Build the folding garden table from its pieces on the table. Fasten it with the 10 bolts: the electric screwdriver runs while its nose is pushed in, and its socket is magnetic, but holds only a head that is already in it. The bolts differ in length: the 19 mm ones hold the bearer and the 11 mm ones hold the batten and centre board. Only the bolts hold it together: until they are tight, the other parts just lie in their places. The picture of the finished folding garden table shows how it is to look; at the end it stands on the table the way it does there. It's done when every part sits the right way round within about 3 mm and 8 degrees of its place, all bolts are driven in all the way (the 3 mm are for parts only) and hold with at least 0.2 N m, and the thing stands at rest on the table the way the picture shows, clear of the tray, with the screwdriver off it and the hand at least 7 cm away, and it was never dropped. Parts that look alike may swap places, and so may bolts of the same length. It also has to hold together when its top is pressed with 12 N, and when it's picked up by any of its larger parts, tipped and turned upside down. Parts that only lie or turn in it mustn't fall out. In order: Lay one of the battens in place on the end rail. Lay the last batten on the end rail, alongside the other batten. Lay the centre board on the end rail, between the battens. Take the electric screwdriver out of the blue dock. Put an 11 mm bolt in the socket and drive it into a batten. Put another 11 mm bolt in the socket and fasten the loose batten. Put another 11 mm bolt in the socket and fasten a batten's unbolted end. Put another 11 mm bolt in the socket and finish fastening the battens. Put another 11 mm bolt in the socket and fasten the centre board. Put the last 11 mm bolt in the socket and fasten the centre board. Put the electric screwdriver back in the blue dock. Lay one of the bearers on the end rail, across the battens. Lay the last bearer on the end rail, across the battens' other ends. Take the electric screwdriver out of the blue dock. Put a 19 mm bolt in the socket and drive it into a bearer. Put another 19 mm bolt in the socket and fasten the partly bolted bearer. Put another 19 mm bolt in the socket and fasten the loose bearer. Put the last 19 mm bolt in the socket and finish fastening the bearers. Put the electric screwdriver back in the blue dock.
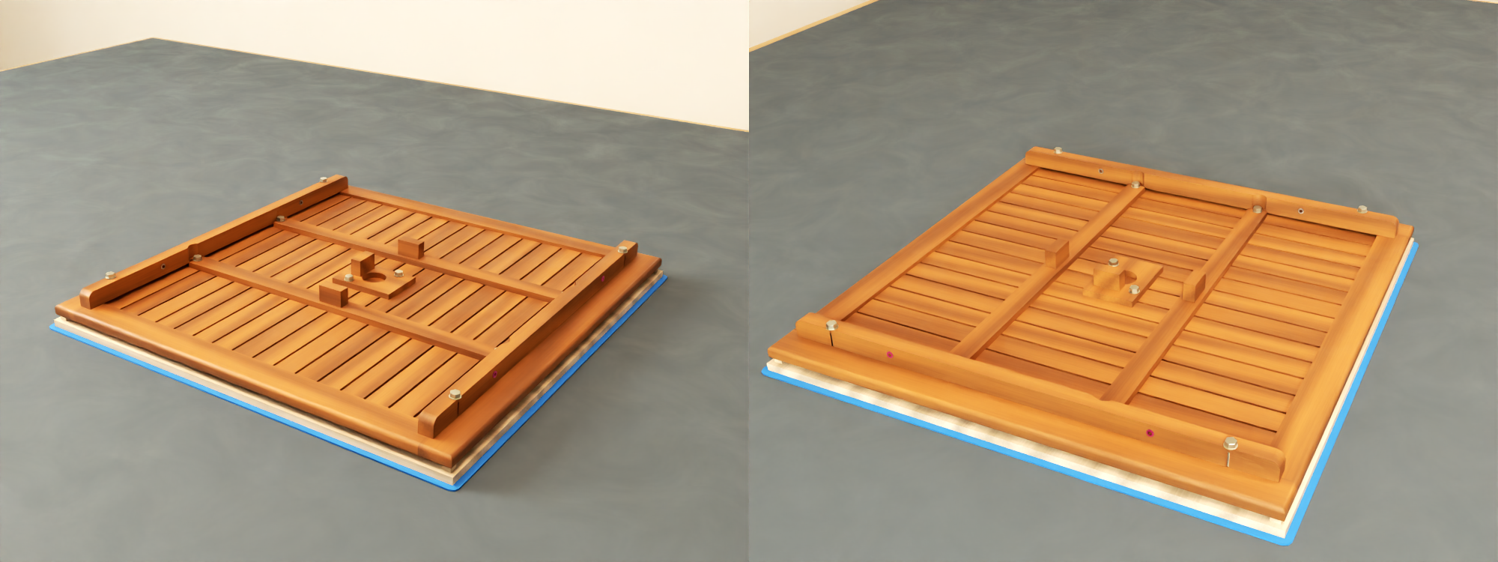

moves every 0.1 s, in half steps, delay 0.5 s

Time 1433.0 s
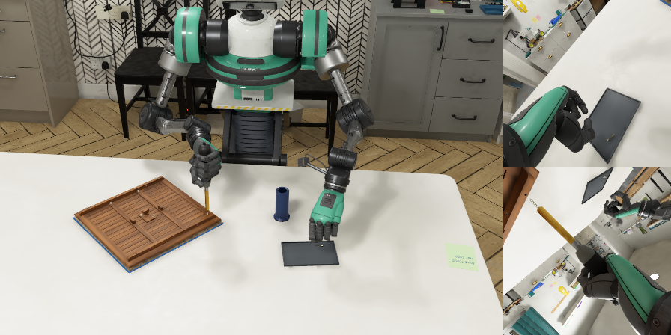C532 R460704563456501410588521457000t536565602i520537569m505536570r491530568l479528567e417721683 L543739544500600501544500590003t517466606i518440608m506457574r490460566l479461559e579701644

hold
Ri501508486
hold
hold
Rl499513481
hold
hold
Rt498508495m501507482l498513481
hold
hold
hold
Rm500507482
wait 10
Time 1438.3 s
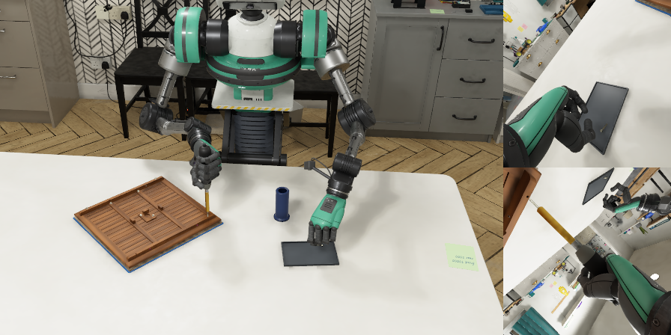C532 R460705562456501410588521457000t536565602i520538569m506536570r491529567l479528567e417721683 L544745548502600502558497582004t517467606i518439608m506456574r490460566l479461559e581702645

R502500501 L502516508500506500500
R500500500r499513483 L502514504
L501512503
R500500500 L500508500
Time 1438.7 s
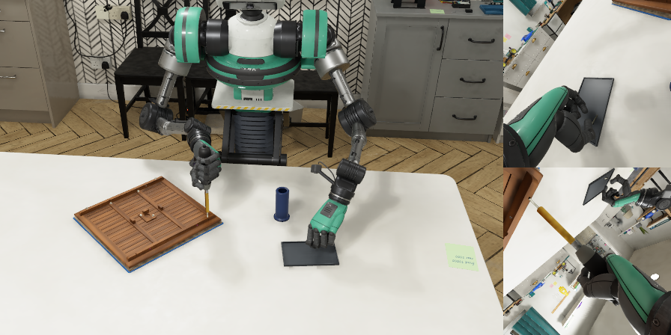C532 R460706562456501410588521457000t536565602i520538569m506536570r491529567l479528567e417721683 L546751551504600504569494572004t517467606i518439608m506456574r490460566l479461559e581702646

L500506500
R502500501 L500506500
Rr498513483
Rt498507495
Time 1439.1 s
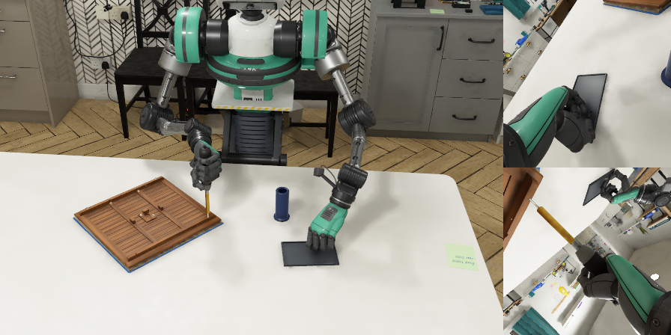C532 R460706562456501410588520457000t536565602i520538569m506536570r491530567l479528567e417721683 L546754553504600504572494569004t517467606i518439608m506456574r490460566l479461559e581703647

R500498500 Li499498501
hold
Rm499507482 Li499498502
hold
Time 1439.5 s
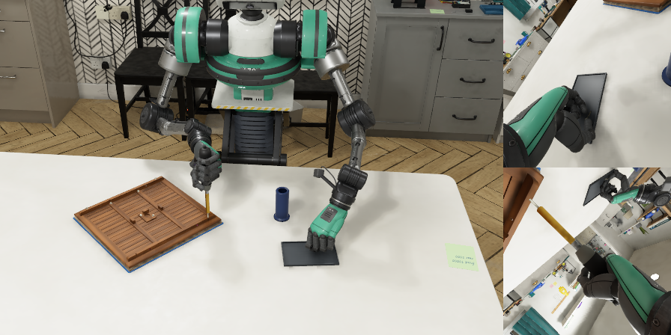C532 R460707562456501410588521457000t536565602i520538569m506536570r492530567l479528567e417721683 L546755553504600504572495569004t517467606i518440607m506456574r490460566l479461559e581703647

Ri501506483 Li499497502
Rm500507482l498513482 Li499497502
hold
hold
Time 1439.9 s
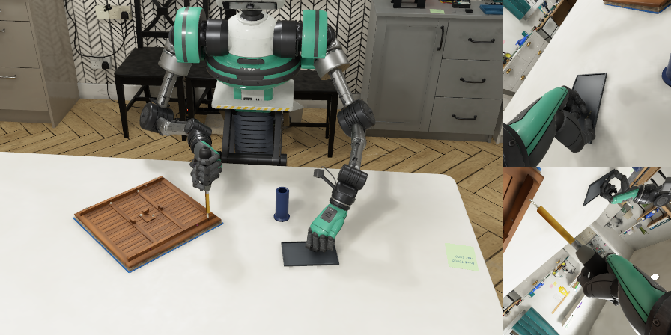C532 R460707562456501410588521457000t536566601i520538569m506536570r491530567l479528567e417721684 L546755553504600504572495569004t517467606i518440607m506456574r490460566l479461559e581703647

hold
Lt500498500i499500502
R500500500 L500504500t500495500i500503501
R500504500 L499502502i500504501
R500508500t498506496 Li500505500
R501512498l498513481 L501502503i500505500
R502512501 Lt500499500i500505500
R502510501 Lt500499500i500504500
R499508502r498513483 Lt500497500
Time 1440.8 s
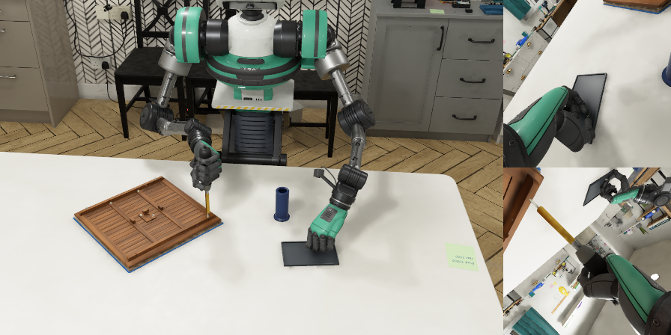C532 R460707562456501410588520457000t536566601i520538569m505536570r491530567l479528567e417721684 L546755552504600504572495569001t517465606i518441608m506456574r490460566l479461559e581703647

R500510500 Lt500501500i500500501
R500512500 Lt500498499i500502499m500500499r500500499
R502512501 Lt501497498i501503498m500500497r500500497l500500497
Rt498507496 Lt501496498i501504498
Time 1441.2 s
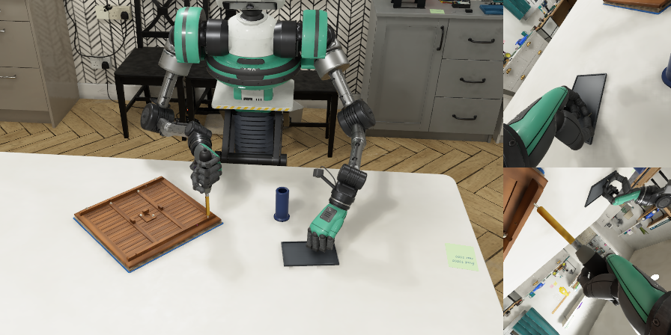C532 R460709562456501410588521457000t536565601i520538569m505536570r491530567l479528567e418722684 L546755553504600504572494569000t517462606i519446607m506457574r490460566l479461559e581703647

R502510501 Lm500500497r500500497
Lm500500497r500500497l501499498
R500510500 Lm500500497l501499498
Lm500500497r500500497l500499498
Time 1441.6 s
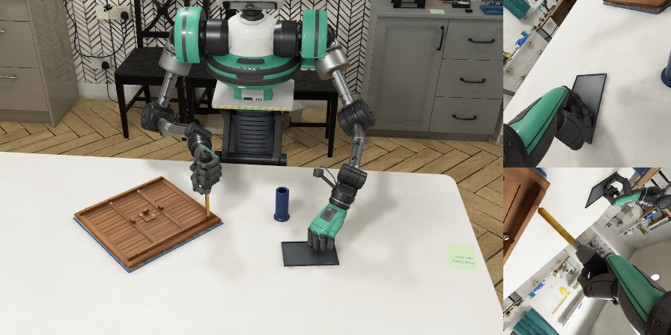C532 R460710562456501410588521457000t536565601i520538569m505536570r491529567l479528567e418722685 L546755553504600504572494569000t517461606i519448608m506457574r490460566l479461559e581703647

Lm500500497l500500498
Rm501507482 Lm500500497r500499497l500500498
L501498498m500500497l500499498
L501496498m500499498
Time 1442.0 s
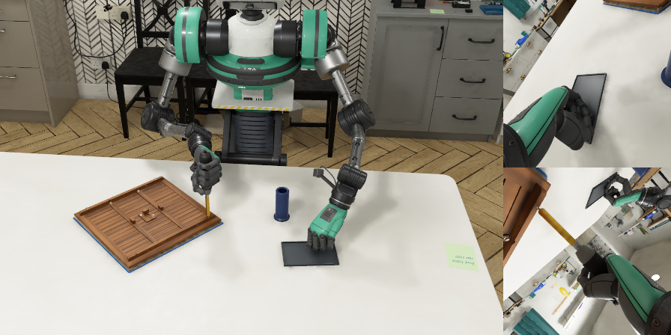C532 R460710562456501410588521457000t536565602i520538569m505536570r491529567l479528567e418722685 L546755553504600504572494569000t518461606i520448608m506456570r490460562l479460556e581703647

R502510501 L501492498r500499499
Rm500507482 L500486500m500499499
R501510503 L500482500r499499499
L500480500r499499499
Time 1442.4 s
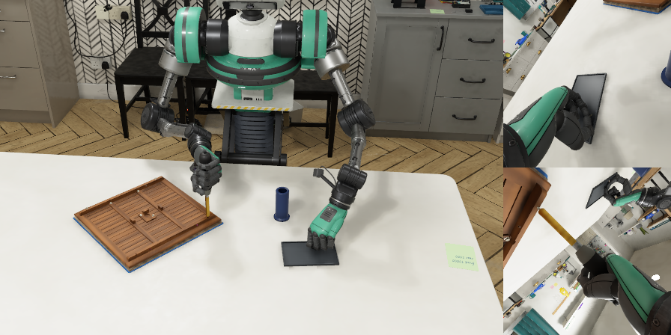C532 R460710562456501410588521458000t536565602i520538569m505536570r491529567l479528567e418722685 L546755553504600504572494569000t518461606i520448608m506456566r490460559l479460553e581703647

L500480500
L500484500
L500490500
R502510501
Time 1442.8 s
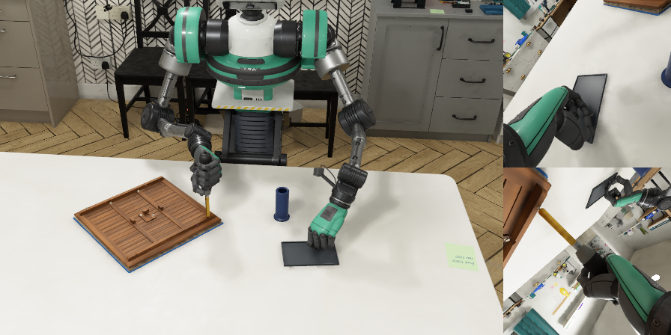C532 R460710562456501410588521458000t536565602i520538569m506536570r491529567l479528567e418722685 L546753553504600504572494569000t518461606i519448608m506455564r490459557l478459552e581703647

hold
hold
hold
Rt498508495
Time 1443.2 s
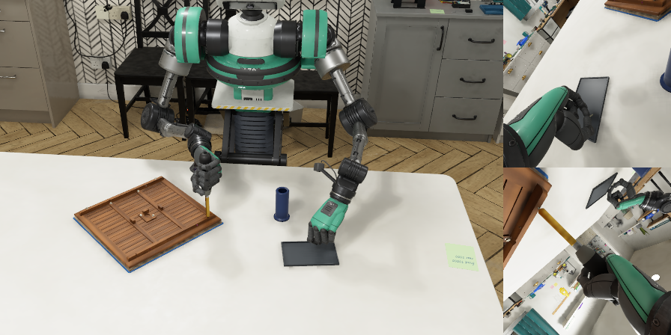C532 R460711562456501410588521458000t536565602i520538569m506536570r491529567l479528567e418722685 L546750553504600504572494569000t518461606i519448608m506455563r490458557l478458552e582702647

R500510500
hold
hold
hold
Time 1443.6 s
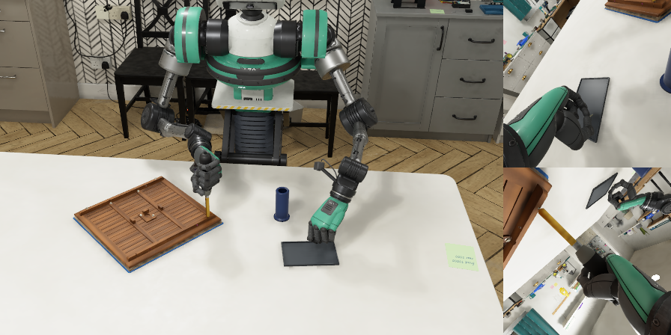C532 R460711562456501410588521458000t536565602i520538569m506536570r491529567l479528567e418722685 L546749553504600504572494569000t518461606i519448608m506455563r490458557l478458552e582702647

R499510502
hold
hold
hold
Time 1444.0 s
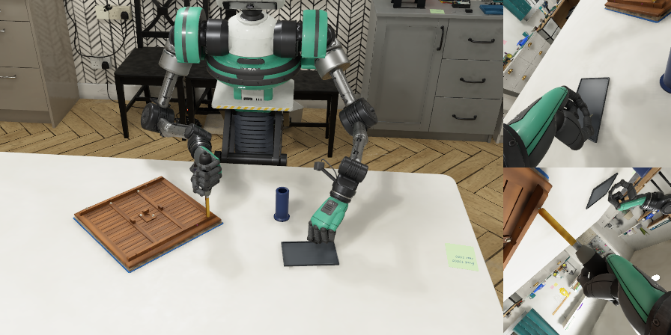C532 R460711562456501410588521458000t536565602i520538569m506536570r491529567l479528567e418722685 L546749553504600504572494569000t518461606i519448608m506455563r490458557l478458552e582702647

hold
R502510501
hold
Ri500506483
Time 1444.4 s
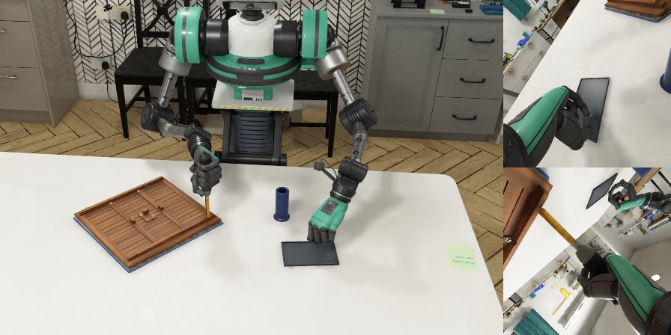C532 R460711562456502410588521458000t536566601i520538569m506536570r491529567l479528567e418722685 L546749553504600504572494569000t518461606i519448608m506455563r490458557l478458552e582702647

hold
Rm500507482l499513480
R500510500i501506483
hold
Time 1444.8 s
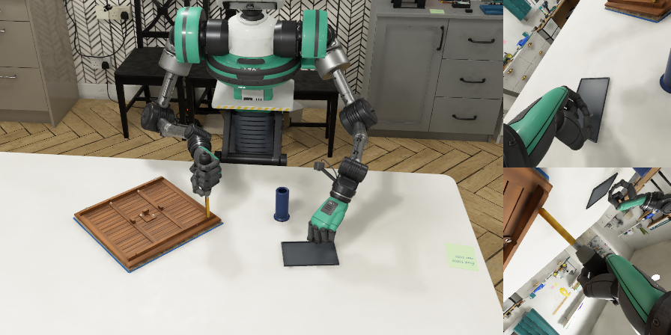C532 R460711562456502410588520458000t536565602i520538569m506536570r491529567l479528567e418722685 L546749553504600504572494569000t518461606i519448608m506455563r490458557l478458552e582702647

hold
R501510503r499513484l498513481
hold
hold
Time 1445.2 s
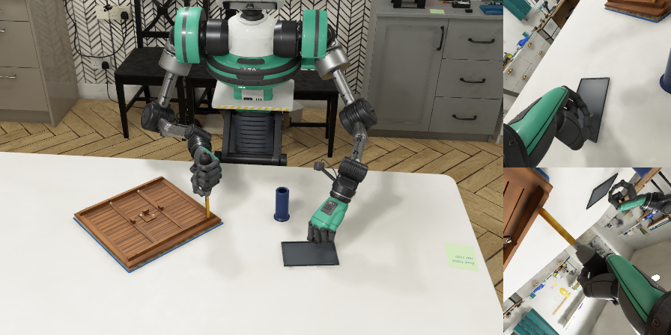C532 R460711562456501410588521458000t536566601i520538569m506536570r491529567l479528567e418722685 L546749553504600504572494569000t518461606i519448608m506455563r490458557l478458552e582702647

hold
R500510500
hold
hold
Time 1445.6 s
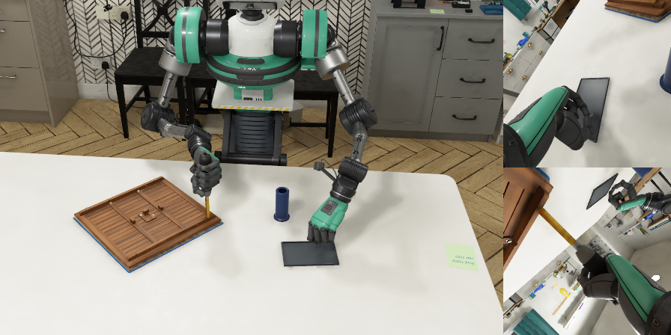C532 R460711562456502410588521458000t536565601i520538569m505536570r491529567l479528567e418722685 L546749553504600504572494569000t518461606i519448608m506455563r490458557l478458552e582702647

hold
hold
Rr498513483
hold
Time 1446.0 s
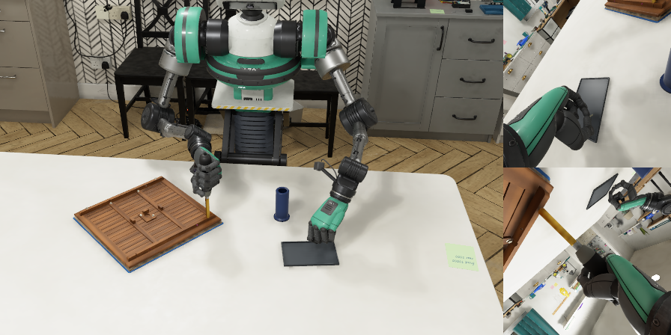C532 R460712562456501410588521458000t536566601i520538569m505536570r491530567l479528567e418722685 L546749553504600504572494569000t518461606i519448608m506455563r490458557l478458552e582702647

hold
hold
hold
hold
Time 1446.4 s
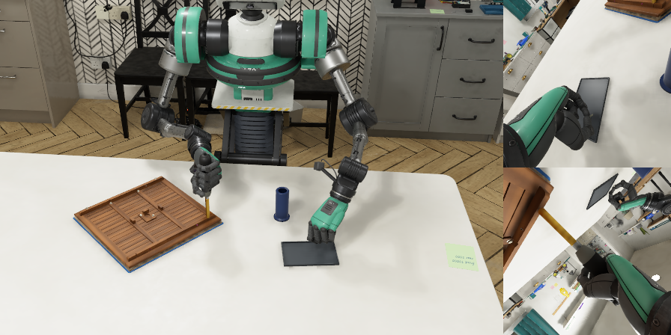C532 R460712562456502410588521458000t536566601i520538569m505536570r491530567l479528567e418722685 L546749553504600504572494569000t518461606i519448608m506455563r490458557l478458552e582702647

hold
hold
Ri501507484
hold
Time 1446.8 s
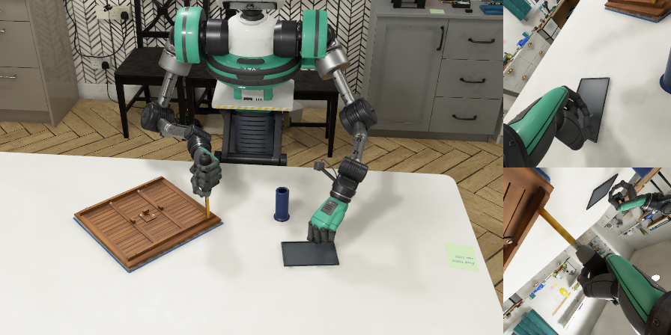C532 R460712562457502410588520458000t536565602i520537569m505536570r491530567l479528567e418722685 L546749553504600504572494569000t518461606i519448608m506455563r490458557l478458552e582702647

hold
hold
hold
hold
Ri501507485
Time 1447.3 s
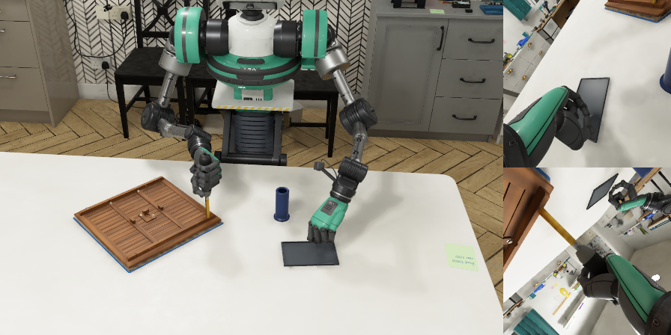C532 R460712562456502410588521458000t536565602i520537569m505536570r491530567l479528567e418722685 L546749553504600504572494569000t518461606i519448608m506455563r490458557l478458552e582702647

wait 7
Ri501508485
R502506501 L498500499500502500500
R502504501 L497500498500504500500
R502498501 L491500499500510500500
R500490500i500508486 L487498499499514502500
R501482503 L484498499498516503500
R501474503 L484500499500518504500
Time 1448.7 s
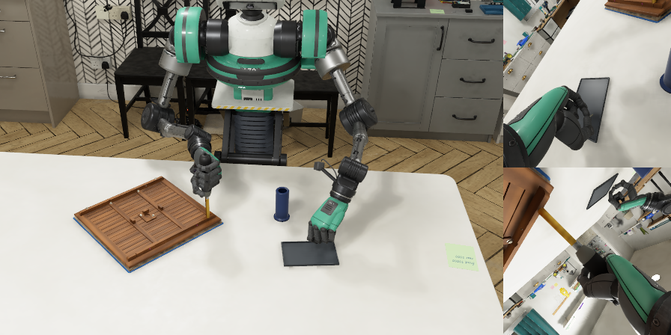C532 R460712562456502410588520458000t536565602i520537569m505536570r491530567l479528567e418722685 L546749553504600504572494569000t518461606i519448608m506455563r490458557l478458552e582702647

R501472503 L484500502500518504500
R499482502i501508486 L484500502498518503500
R499490502 L484500502498518503500
R500494500 L484500499498518503500
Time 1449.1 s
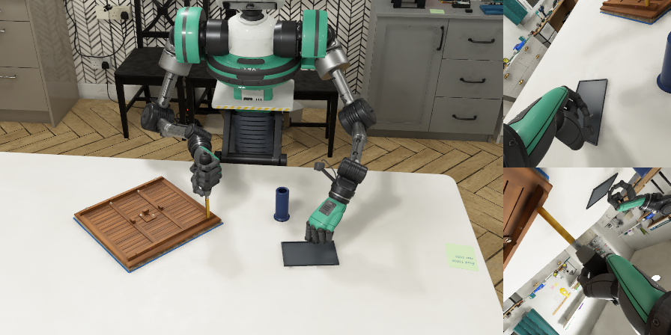C532 R460711562456502410588521458000t536566601i520537569m505536570r491530567l479528567e418722685 L544749553504600504576495565000t518461606i519448608m506455563r490458557l478458552e581702645

L486500500498518503500
L484498502498518503500
L484500502499518502500
L484502502501518503500
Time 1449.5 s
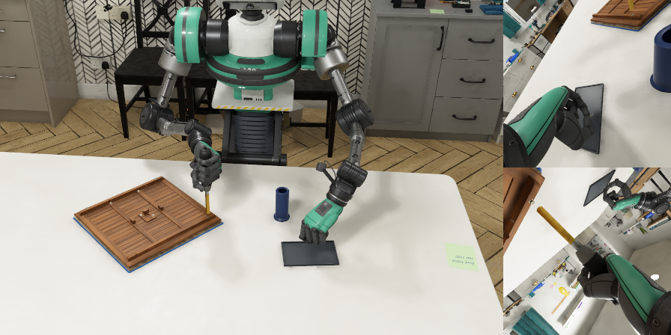C532 R460707562456501410588521457000t536566601i520538569m505536570r491530567l479528567e417721684 L541749553502600502584497555000t518461606i519448608m506455563r490458557l478458552e579701643

L483500501498520503500
L484500499498520503500
L482500498498518503500
L484500499499518502500i500504497
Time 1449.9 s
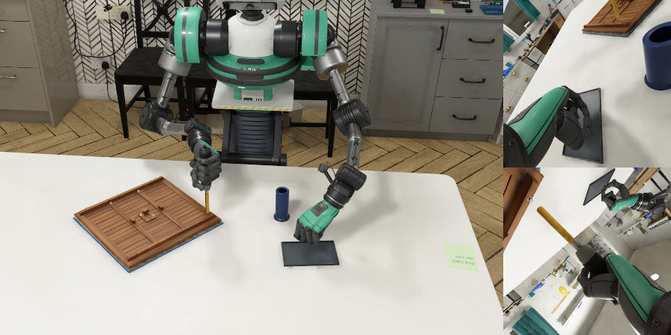C532 R460706562456501410588521457000t536566601i520538569m505536570r491530567l479528567e417721683 L538750552500600501589500545000t518461606i519448608m506455563r490458557l478458552e576699641

L484500502499518502500
Rt497508495 L483500501500518504500
L487504501498514503500
Rl497513482 L490510501499510502500
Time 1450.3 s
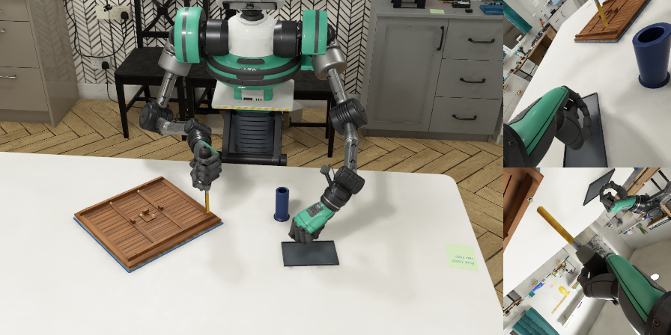C532 R460706562456501410588521457000t536566601i520538569m505536570r491530567l479528567e417721683 L534750552498600500595502531000t518461606i519448608m506455563r490458557l478458552e572697638

L496516502
Ri501508487 L497518501500502500500
Rt498508495l498513481 L500516500
L500510500
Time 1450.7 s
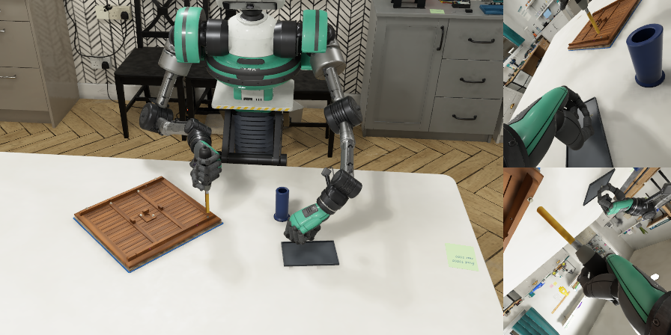C532 R460706562456501410588521457000t536566601i520538569m505536570r491530567l479528567e417721683 L531750552496600500598504519000t518461606i519448608m507455563r490458557l478458552e568693635

L500506500
hold
hold
hold
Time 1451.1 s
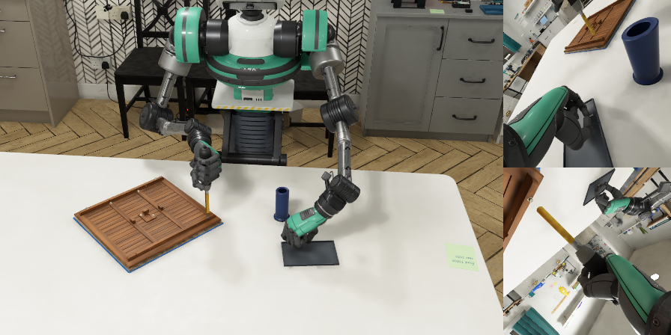C532 R460706562456501410588521457000t536566602i520538569m505536570r491530567l479528567e417721683 L530753552495600500599505514000t518461606i519448608m507455563r490458557l478458552e565692633

hold
hold
Rl498513481
hold
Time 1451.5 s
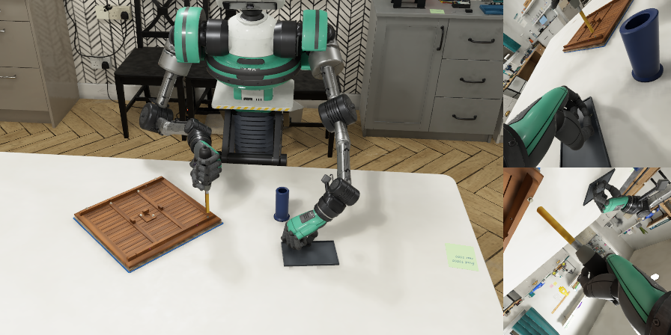C532 R460706562456501410588521457000t536566602i520538569m505536570r491530567l479528567e417721683 L530755552495600500599505514000t518461606i519448608m507455563r490458557l478458552e563691633

hold
hold
hold
hold
hold
hold
hold
Lt500497498
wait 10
Lt500497499i501503498
Lt500499499i500501499
Rl498513480 Lt500501500i500499500
hold
Lt500502500i500498500
Lt500504500i499494500m500500502r500501501l500501501
Rt499508495 Li499493500m500501505r500501504l500502503
Lm500501504l501502503
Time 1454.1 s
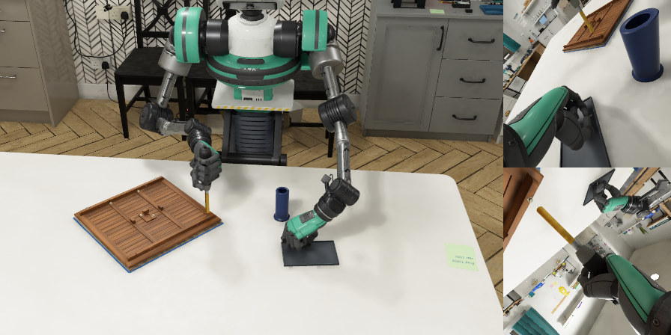C532 R460706562456501410588521457000t536566602i520538569m505536570r491530567l479528567e417721683 L530755552495600500599505514000t518461606i519448607m507455563r490458557l478458552e563691633

Lr500501507l501501505
Lt500500501m500501504
Lm500501504l500500503
L501496503m500501504r500500502l500500502
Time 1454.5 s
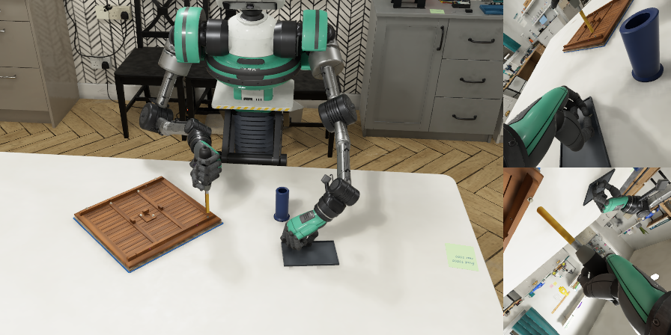C532 R460706562456501410588521457000t536566602i520538569m505536570r491530567l479528566e417721683 L530755552495600500599505514000t518463606i519445607m507455564r490458557l478459552e563691633

L501490503m500500502
Ri500508486 L501482503m500500502
L500476500m500499502
Rt497508495 L502478501
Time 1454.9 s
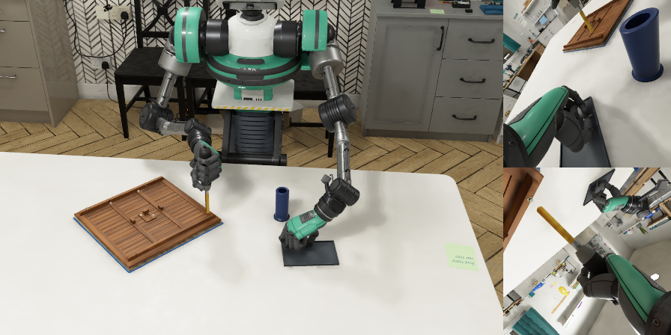C532 R460706562456501410588521457000t537566602i520538569m505536570r491530567l479528566e417721683 L530755552495600500599505514002t518466606i518440607m507456569r490460564l479461557e563691633

Rr498512482 L500482500
L500490500
hold
Rt498507496 L499498502
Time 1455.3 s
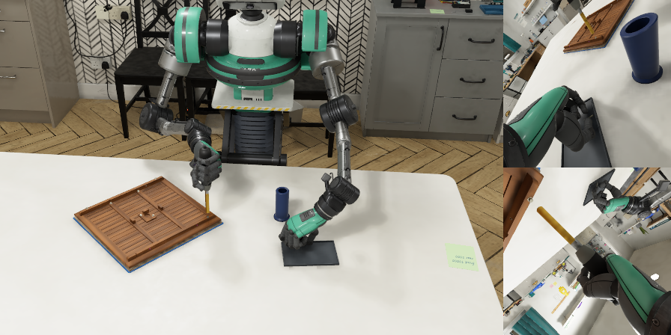C532 R460706562456501410588521457000t537566602i520538569m505536570r491530567l479528566e417721683 L530754552495600500599505514002t518465607i518440607m507457572r490460566l479461559e565692634

Ri501507486l499513481
hold
hold
Rl498513481
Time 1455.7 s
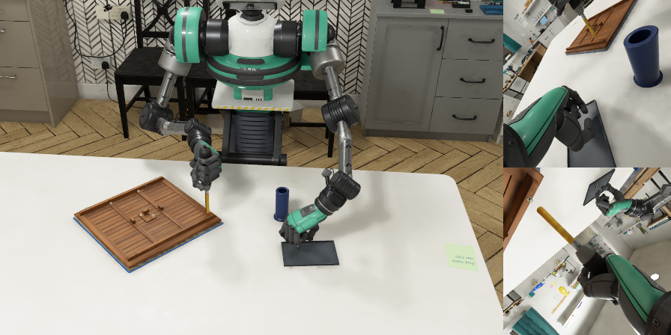C532 R460706562456501410588521457000t536566602i520538569m505536570r491529567l479528566e417721683 L530750552495600499599505514002t518465607i518440607m507457574r490460566l479461559e566692634

Rr498513483
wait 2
L502496501
Ri501507485 L502490501
L500482500500498500500t500501499
L500474500500490500500
L500474500502482501500t500501500
L502484501502472501500
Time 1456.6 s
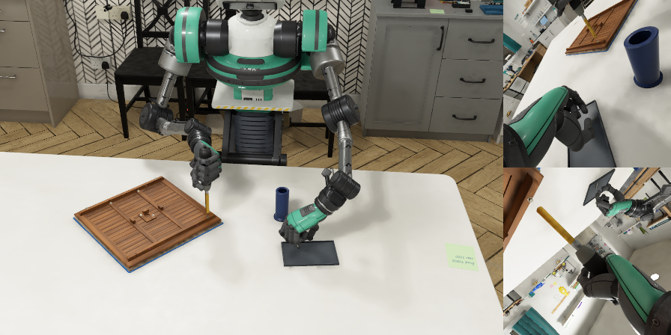C532 R460706562456501410588521457000t536565602i520538569m505536570r491529567l479528566e417721683 L530750552495600500599505514002t518465607i518440607m507457574r490460566l479461559e566692634

L501494503502466501500e533528526
Ri502507485 L501498503501462498500
L499498502501460498500
Rl498513482 L499498502502460501500
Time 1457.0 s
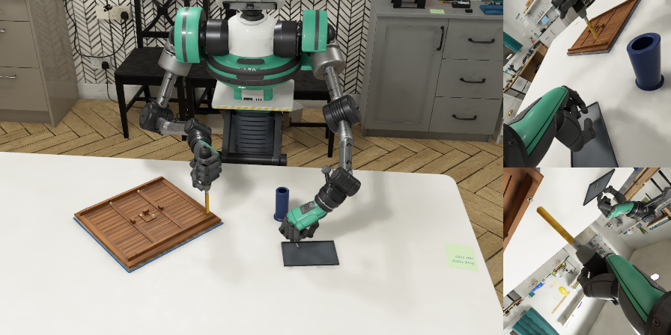C532 R460706562456501410588521457000t536565602i520538569m505536570r491529567l479528566e417721683 L530747552495600499598505517003t518466606i518440607m507457574r490460566l479461559e568693635

Ri501507485 L501498503502460501500
L501498503500462500500
L501500503500462500500
L499500502500462500500
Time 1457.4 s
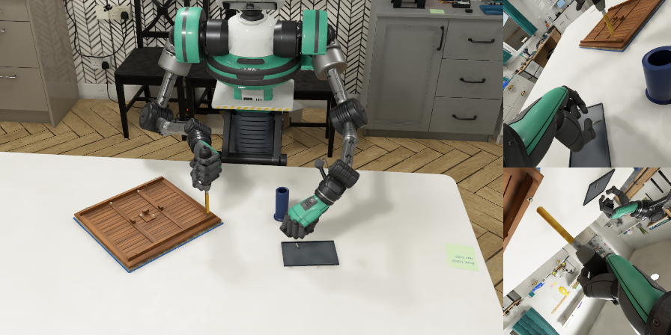C532 R460706562456501410588521457000t536565602i520538569m505536570r491529567l479528566e417721683 L530745552495600499592504538003t518466606i518440607m507457574r490460566l479461559e574698640

L499500502503460499500
Rr499513483 L500500500503460499500
L502500501501460498500
L501498503500462500500
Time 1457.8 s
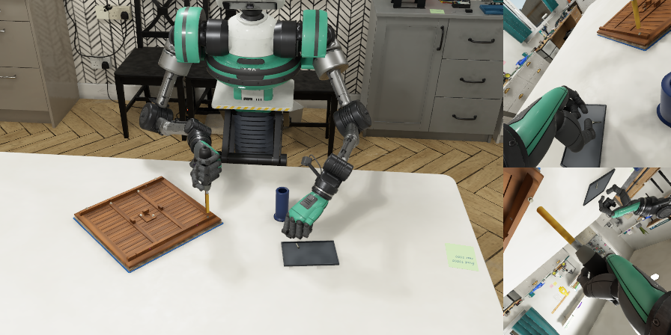C532 R460706562456501410588521457000t536565602i520538569m505536570r491530567l479528567e417721683 L530744553495600499580504559003t518466606i518440607m507457574r490460566l479461559e578703645

L501500503500462500500
L500500500501460498500
Ri500507485 L499498502501460498500
L499498502503462499500
